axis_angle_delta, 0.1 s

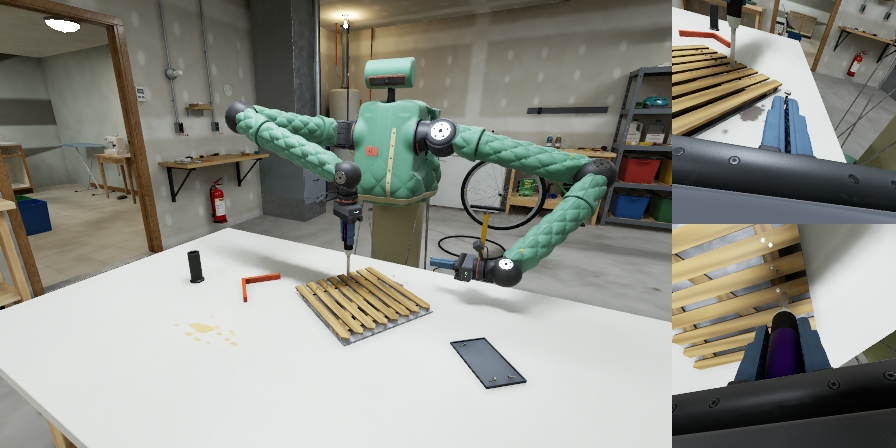R 650 92 167, -2 1 -100, -56 -83 0, 30. L 528 348 93, -1 -100 -6, -100 1 1, 2. Base. Camera 1536 539 539, -83 -46 -31, -48 88 0

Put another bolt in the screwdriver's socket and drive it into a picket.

right position: 0.0 0.0 -0.1; rotation: 0.83 -0.56 -0.02 0.2; gripper: 1.9
left position: -0.1 0.0 -0.1; rotation: -0.86 -0.21 -0.46 0.2; gripper: 0.4
base: 0.0 0.0 0.0
